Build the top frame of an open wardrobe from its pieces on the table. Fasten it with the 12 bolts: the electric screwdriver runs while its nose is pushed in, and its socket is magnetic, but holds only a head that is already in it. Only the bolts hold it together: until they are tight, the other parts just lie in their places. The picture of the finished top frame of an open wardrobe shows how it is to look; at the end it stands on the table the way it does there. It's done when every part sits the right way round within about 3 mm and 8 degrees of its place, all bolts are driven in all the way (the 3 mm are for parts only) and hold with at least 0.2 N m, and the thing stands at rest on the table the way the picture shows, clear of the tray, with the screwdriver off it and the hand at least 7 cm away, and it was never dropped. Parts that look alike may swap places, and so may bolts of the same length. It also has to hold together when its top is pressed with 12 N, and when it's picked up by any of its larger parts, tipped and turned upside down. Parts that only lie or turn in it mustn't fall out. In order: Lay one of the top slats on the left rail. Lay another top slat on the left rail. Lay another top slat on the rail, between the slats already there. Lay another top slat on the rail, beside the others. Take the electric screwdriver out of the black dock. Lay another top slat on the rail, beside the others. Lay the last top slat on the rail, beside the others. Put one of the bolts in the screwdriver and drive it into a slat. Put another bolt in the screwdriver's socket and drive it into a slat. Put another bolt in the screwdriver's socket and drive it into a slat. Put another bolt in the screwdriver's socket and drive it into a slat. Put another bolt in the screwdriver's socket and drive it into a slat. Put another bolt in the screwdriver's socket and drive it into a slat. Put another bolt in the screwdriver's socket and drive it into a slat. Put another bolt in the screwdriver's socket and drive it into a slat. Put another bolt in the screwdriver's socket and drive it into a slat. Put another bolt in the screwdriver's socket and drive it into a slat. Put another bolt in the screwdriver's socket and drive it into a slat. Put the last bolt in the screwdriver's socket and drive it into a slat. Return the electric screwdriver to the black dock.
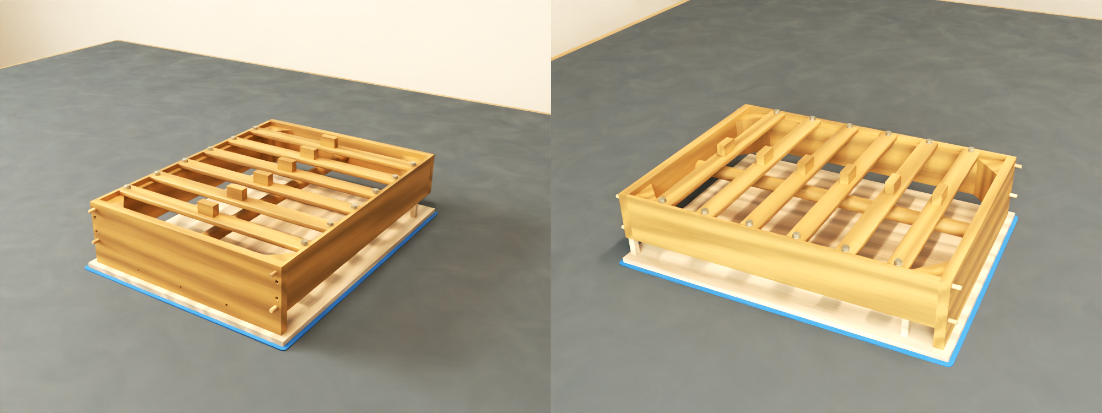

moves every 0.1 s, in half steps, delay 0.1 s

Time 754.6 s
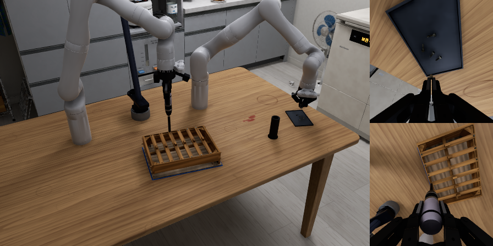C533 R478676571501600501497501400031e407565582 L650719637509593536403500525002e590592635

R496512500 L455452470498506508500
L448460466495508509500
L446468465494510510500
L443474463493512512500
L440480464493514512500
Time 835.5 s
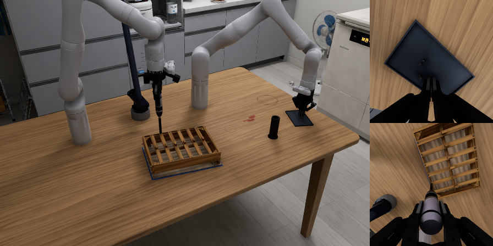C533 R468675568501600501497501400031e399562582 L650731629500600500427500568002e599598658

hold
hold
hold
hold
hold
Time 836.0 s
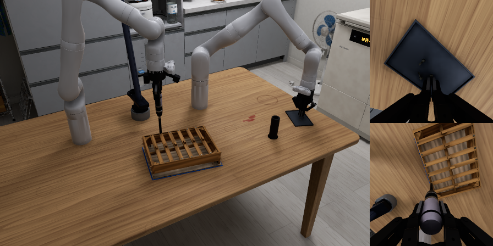C533 R468675568501600501497501400031e399562582 L650731629500600500427500568002e599598658

hold
hold
hold
hold
hold
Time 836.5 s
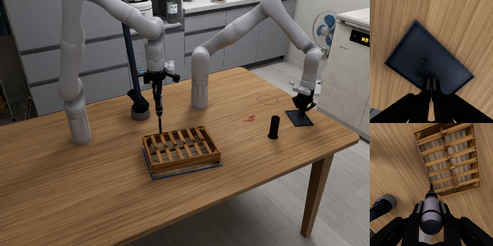C533 R468675568501600501497501400031e399562582 L650731629500600500427500568002e599598658

hold
hold
L500500500
R497506501 L500488500
R495510502 L498470499
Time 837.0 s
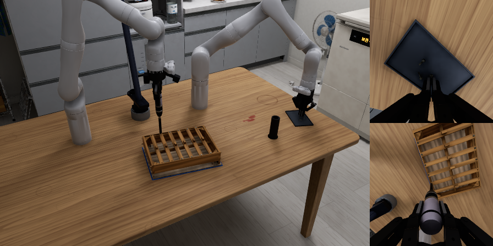C533 R468675568501600501497501400031e399562582 L650731629499600500427500568002e599598658

R493514501 L496448495
R493514501 L484436491499502502500
R496514500500500504500 L469438485498504503500
L461444480497504505500
L450456475496504507500
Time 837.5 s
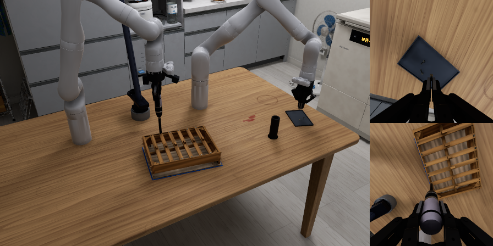C533 R468676568502600501497501400031e398562582 L644716626498600498428500570002e591589659

L446462470494504506500
L441472467492506510500
L437476465490508510500
L434482466489510512500
L435484464488510514500
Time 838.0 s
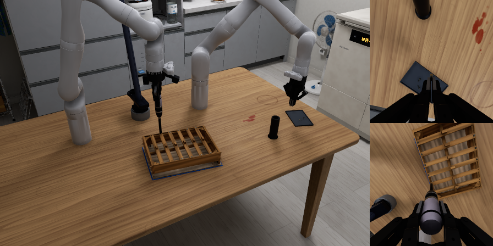C533 R468676568502600501497501400031e398562582 L628708617490599491433500574002e584582661

L435486464487510516500
R496512500 L435484464486512517500
L435486464485514519500
L434488466486514522500
L433490465486514522500
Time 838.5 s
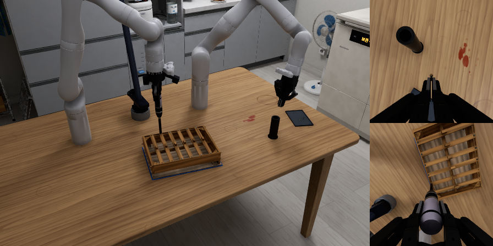C533 R468677568502600501497501400031e398562582 L611704608474595481442500581002e584582665

R496512500 L433486465487514520500
L434486466487514520500
L437486465487514523500
L435486464488512521500
L436486462489512519500
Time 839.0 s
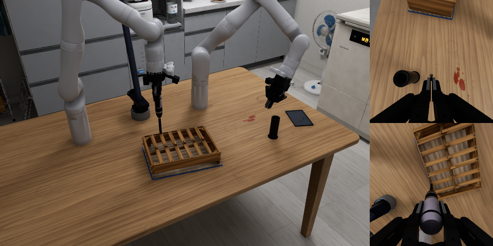C533 R468677568502600501497501400031e398562582 L593700599455586475452500588002e588586667

R495512502 L435488464490512517500
L434488466493510517500
L434486466494508515500
L434490466495508513500
R496512500 L434494466494506510500
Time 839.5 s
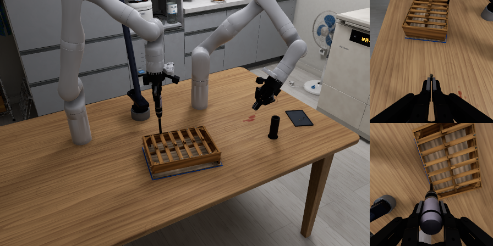C533 R468677568502600501497501400031e398562582 L576697589441577475460500592002e591589664

L434498466495506509500e501500478
L445502472496504507500
L455508477
R496512500 L469510485
L478508490499500502500
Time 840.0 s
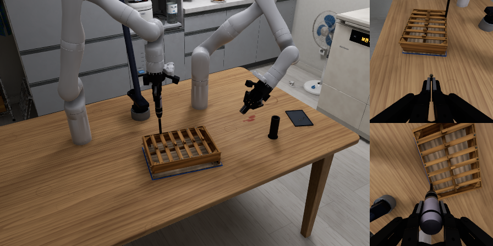C533 R468677568501600501497501400031e399562582 L562698582436573475464500593002e592590659

L487508495
L491508495
hold
hold
L500500500
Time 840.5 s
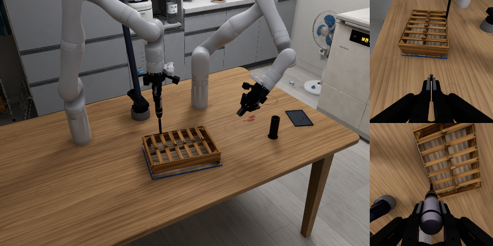C533 R468677568501600501497501400031e399562582 L560700581436572475464500593002e592590658

R493512501
hold
hold
R496510500
hold
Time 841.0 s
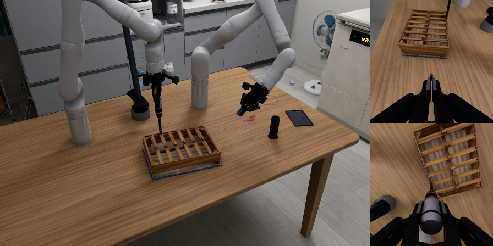C533 R468677568502600501498501400031e398562582 L560700581436572475463500593002e592590658

hold
hold
hold
hold
hold
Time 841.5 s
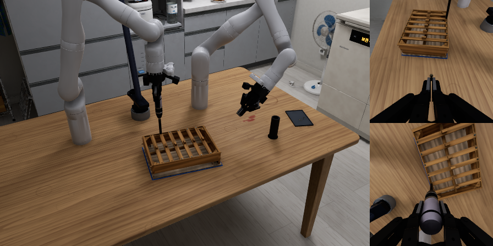C533 R468677568502600501497501400031e399562582 L560700581436572475463500593002e592590658

hold
hold
hold
hold
hold
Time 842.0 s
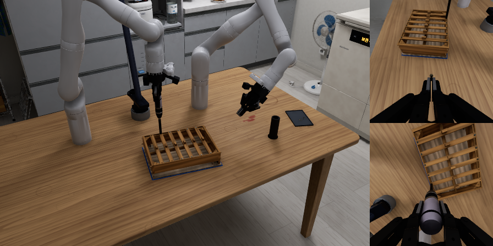C533 R468677568502600501497501400031e399562582 L560700581436572475463500593002e592590658

hold
hold
hold
hold
hold
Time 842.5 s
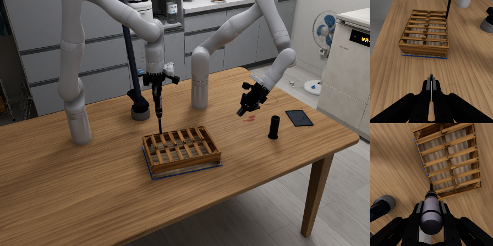C533 R468677568502600501497501400031e399562582 L560700581436572475463500593002e592590658

hold
hold
hold
hold
hold
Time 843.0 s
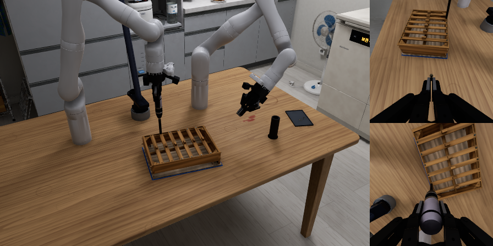C533 R468677568502600501497501400031e399562582 L560700581436572475463500593002e592590658

hold
hold
hold
hold
hold
